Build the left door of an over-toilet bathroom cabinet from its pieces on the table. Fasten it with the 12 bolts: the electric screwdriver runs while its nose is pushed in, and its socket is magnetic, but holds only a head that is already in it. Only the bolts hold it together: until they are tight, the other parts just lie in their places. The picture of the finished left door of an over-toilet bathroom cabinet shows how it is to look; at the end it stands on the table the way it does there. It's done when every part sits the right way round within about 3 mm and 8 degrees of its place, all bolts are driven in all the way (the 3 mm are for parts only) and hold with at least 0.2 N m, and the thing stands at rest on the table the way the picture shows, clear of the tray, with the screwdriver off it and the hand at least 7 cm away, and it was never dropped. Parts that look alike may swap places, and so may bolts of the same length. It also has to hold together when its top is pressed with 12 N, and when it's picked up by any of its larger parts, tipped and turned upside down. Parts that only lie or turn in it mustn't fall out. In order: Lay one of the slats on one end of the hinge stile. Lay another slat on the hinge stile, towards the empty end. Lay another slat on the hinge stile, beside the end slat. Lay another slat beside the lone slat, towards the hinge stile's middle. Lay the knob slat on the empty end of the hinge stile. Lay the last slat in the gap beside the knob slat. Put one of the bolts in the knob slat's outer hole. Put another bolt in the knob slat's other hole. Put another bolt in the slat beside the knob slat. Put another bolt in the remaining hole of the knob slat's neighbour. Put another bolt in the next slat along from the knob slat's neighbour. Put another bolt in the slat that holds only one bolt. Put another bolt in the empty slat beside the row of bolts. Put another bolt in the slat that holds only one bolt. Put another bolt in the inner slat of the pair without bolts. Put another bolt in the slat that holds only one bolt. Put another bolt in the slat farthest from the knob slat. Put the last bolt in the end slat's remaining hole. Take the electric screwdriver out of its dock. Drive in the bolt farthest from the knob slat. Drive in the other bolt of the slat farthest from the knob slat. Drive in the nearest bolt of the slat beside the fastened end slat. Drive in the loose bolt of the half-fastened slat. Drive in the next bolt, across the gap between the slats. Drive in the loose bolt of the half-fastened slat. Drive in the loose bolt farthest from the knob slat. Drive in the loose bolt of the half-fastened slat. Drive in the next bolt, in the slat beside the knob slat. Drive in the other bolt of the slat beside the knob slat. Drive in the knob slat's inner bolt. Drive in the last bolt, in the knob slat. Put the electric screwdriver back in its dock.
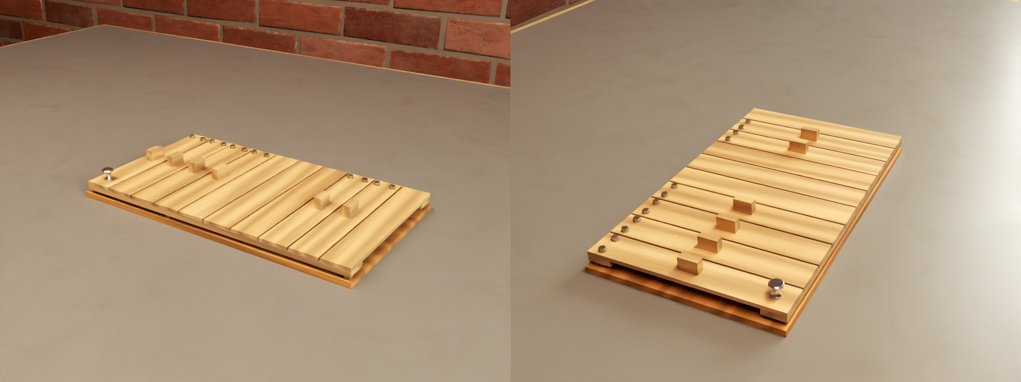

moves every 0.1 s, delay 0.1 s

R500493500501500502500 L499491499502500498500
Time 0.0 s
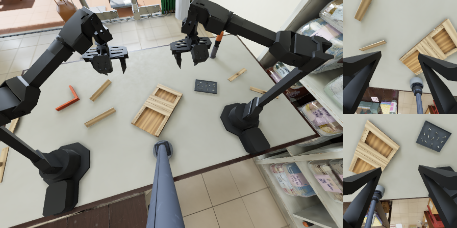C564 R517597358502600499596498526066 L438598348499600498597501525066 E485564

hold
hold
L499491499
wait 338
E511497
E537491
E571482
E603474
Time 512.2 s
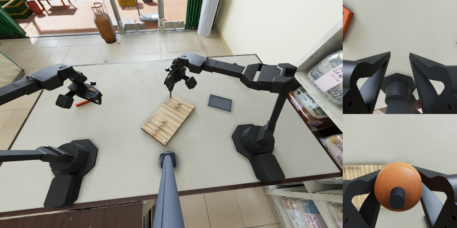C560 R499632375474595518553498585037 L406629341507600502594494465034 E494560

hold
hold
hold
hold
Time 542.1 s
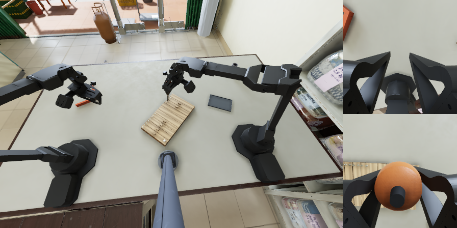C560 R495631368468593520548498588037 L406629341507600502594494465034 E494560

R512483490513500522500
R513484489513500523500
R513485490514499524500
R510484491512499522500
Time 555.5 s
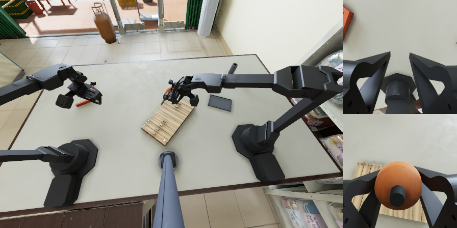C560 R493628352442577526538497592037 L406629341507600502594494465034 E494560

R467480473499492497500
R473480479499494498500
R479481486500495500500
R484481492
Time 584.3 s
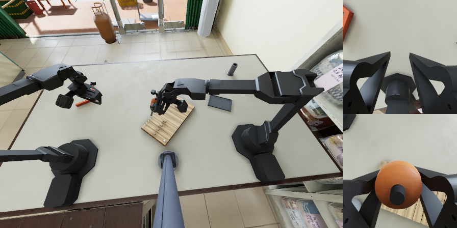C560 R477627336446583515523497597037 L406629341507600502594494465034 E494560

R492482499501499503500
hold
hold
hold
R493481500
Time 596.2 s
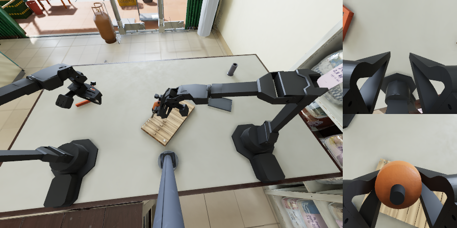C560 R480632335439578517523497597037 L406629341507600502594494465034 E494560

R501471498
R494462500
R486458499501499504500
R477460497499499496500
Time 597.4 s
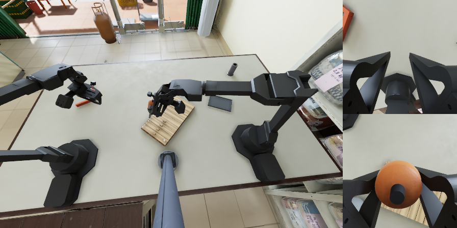C560 R475627332447584513520497598037 L406629341507600502594494465034 E494560

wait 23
R497481498
R499484497501500505500
R499493497501500504500
R499499497500500503500
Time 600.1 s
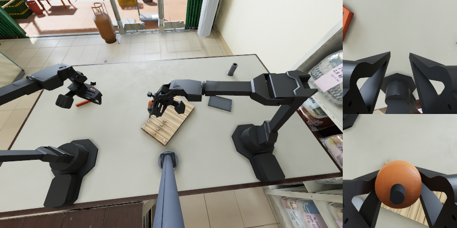C560 R475627332448584513520497598037 L406629341507600502594494465034 E494560

R497497497
R496494498
R495493498
R493490499
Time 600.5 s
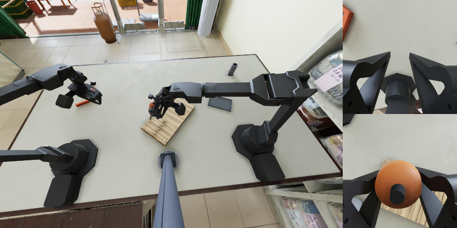C560 R475630332448584513520497598037 L406629341507600502594494465034 E494560

R490486499501499503500
R487483501500499500500
R484483504499500495500
R482485507498500491500
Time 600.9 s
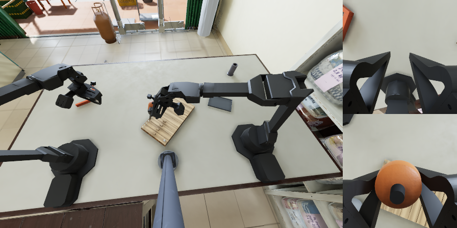C560 R474630332450585513520497598037 L406629341507600502594494465034 E494560

R482489508497500487500
R484493507497500486500
R488498506497501488500
R493502505498501492500
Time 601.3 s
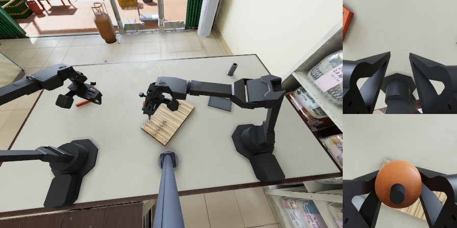C560 R470630333464593510520497598037 L406629341507600502594494465034 E494560

R497503504499500495500
R500505503
R502507503499500498500
R504509502499500498500
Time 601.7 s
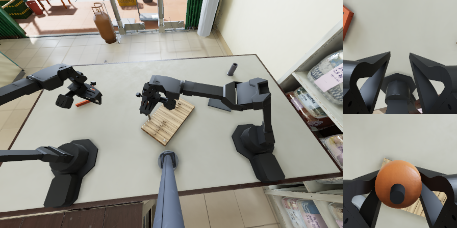C560 R468631334469595508520498598037 L406629341507600502594494465034 E494560

R505510502
hold
R504509502500500497500
hold
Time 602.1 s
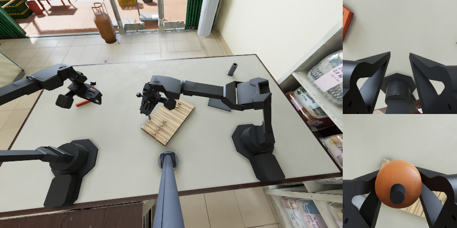C560 R468631334469595508520498598037 L406629341507600502594494465034 E494560

hold
hold
hold
hold
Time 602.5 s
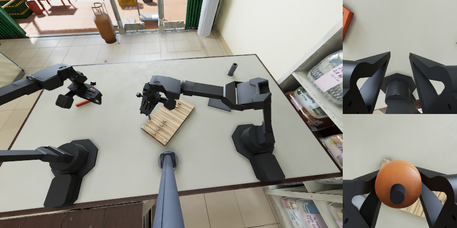C560 R468631334469595508520498598037 L406629341507600502594494465034 E494560

hold
hold
hold
hold
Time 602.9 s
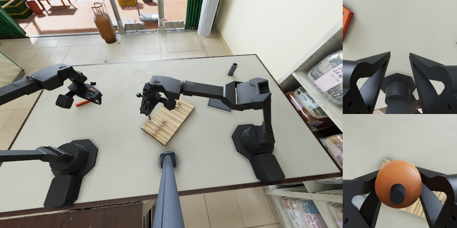C560 R468632334469595508520498598037 L406629341507600502594494465034 E494560

hold
hold
hold
hold
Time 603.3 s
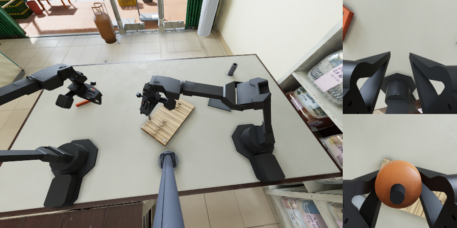C560 R468632334469595508520498598037 L406629341507600502594494465034 E494560

hold
hold
hold
hold
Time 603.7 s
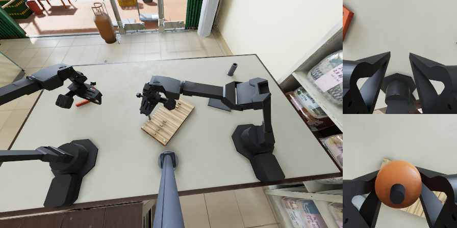C560 R468632334469595508520498598037 L406629341507600502594494465034 E494560

hold
hold
hold
hold
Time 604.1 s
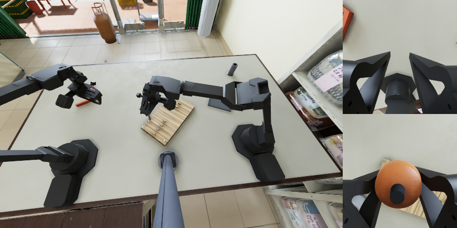C560 R468632334469595508520498598037 L406629341507600502594494465034 E494560

hold
hold
hold
hold
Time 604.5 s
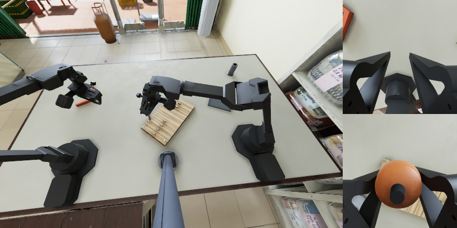C560 R468632334469595508520498598037 L406629341507600502594494465034 E494560

hold
hold
hold
hold
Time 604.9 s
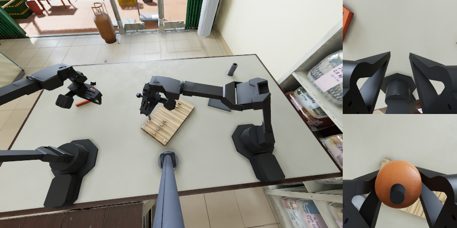C560 R468632334469595508520498598037 L406629341507600502594494465034 E494560

hold
hold
hold
hold
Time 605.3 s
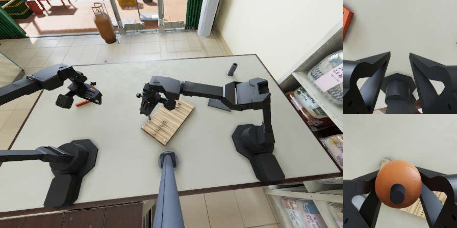C560 R468632334469595508520498598037 L406629341507600502594494465034 E494560

hold
hold
hold
hold
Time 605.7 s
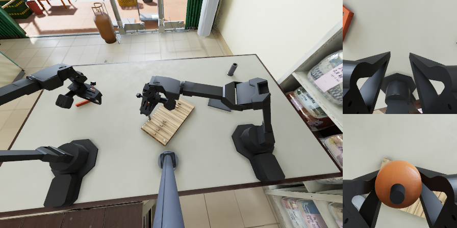C560 R468632334469595508519498598037 L406629341507600502594494465034 E494560

hold
hold
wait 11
R506496500501501503500
R508481497502501511500
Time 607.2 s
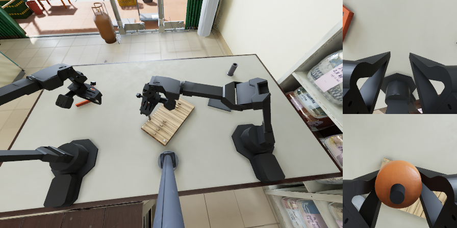C560 R468632334469595508519498598037 L406629341507600502594494465034 E494560

R511474495504501518500
R513476495505500521500
R514478494505500523500
R515479494506500525500
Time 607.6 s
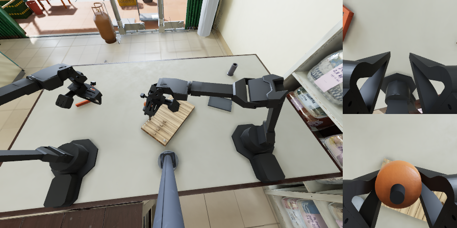C560 R471631333459591511520498598037 L406629341507600502594494465034 E494560

R516481494506500527500
R516482494506499528500
R513480495505499525500
R508477496504500519500
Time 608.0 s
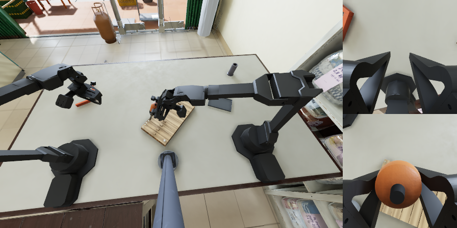C560 R477632331440579515520497598037 L406629341507600502594494465034 E494560

R500470497503500513500
R494460499
R486458499501498503500
R477461497499498495500
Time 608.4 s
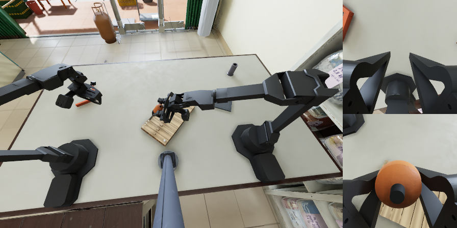C560 R480632331433572517521496598037 L406629341507600502594494465034 E494560

R473466495498497491500
R475477494498498489500
R481480494498498492500
R485479496
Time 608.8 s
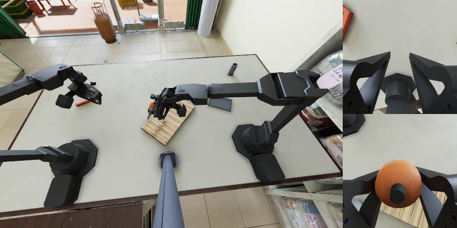C560 R475627330441579514519497598037 L406629341507600502594494465034 E494560

R489480498500499500500
hold
hold
hold
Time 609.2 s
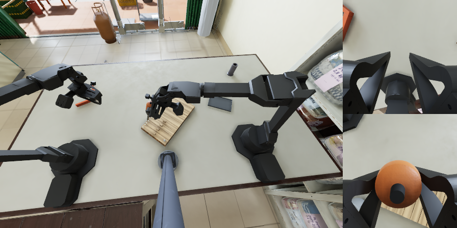C560 R473627330447584512518497598037 L406629341507600502594494465034 E494560

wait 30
R495480498
R499480498
R501484497
R501493497501499504500
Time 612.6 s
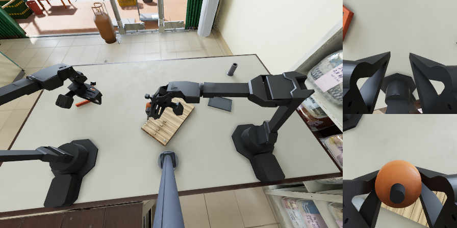C560 R473627329447584512518497598037 L406629341507600502594494465034 E494560

R499496498501499504500
R497493498501499504500
R495490498
R495489498
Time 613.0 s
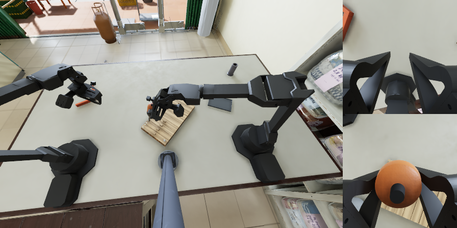C560 R474630329448584512518497598037 L406629341507600502594494465034 E494560

R493488499
R490485500501499503500
R486483502500499500500
R483483505499500494500
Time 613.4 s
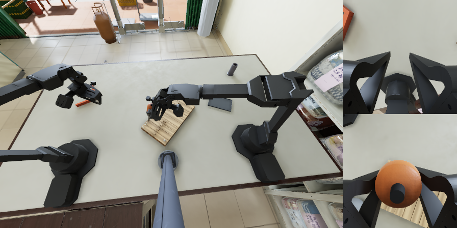C560 R473630329448584512518497598037 L406629341507600502594494465034 E494560

R482485508498500490500
R482489508497501486500
R485494507497501486500
R489499506498501489500
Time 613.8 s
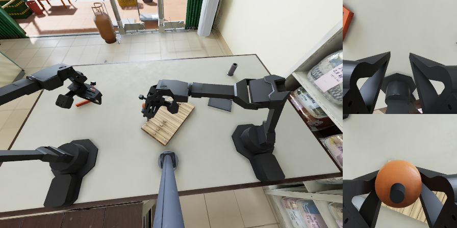C560 R468630330460591509518498598037 L406629341507600502594494465034 E494560

R494503505498500492500
R498504504
R501506503499500497500
R503509502500500497500
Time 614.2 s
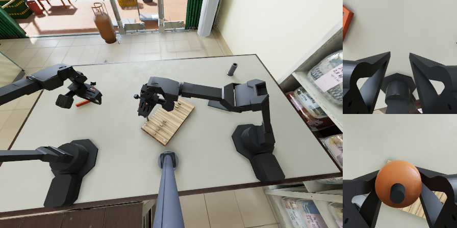C560 R466631331468595508518498598037 L406629341507600502594494465034 E494560

R504511502500500497500
R504510502
hold
hold
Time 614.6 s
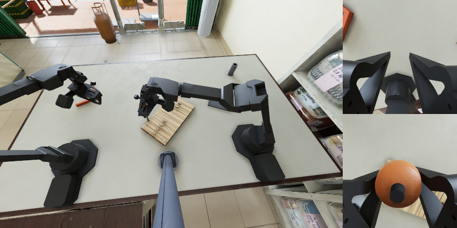C560 R466631331469595507518498598037 L406629341507600502594494465034 E494560

hold
hold
hold
hold
